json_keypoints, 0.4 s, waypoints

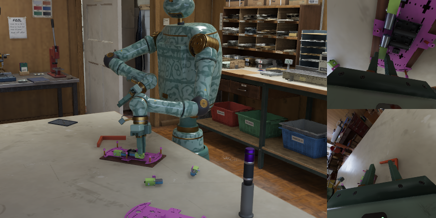R 407 -11 184, 87 8 -49, -19 -86 -48, 38. L 467 370 52, 4 17 -98, -78 -62 -14, 18. Base. Camera 1172 1871 626, -46 -86 -23, -88 47 1
{"right": {"points": [303.3, -21.5, 243.6, 412.7, 13.5, 198.3, 401.6, -36.2, 170.4]}, "left": {"points": [461.8, 349.3, 169.9, 451.9, 357.8, 49.1, 481.5, 381.4, 54.3]}, "base": [0.0, 0.0, 0.000]}

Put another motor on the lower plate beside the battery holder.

{"right": {"points": [303.5, -21.6, 243.8, 412.8, 13.5, 198.3, 401.7, -36.3, 170.5]}, "left": {"points": [460.7, 347.6, 168.8, 457.3, 361.5, 49.2, 473.2, 374.1, 52.0]}, "base": [0.0, -0.1, 0.000]}
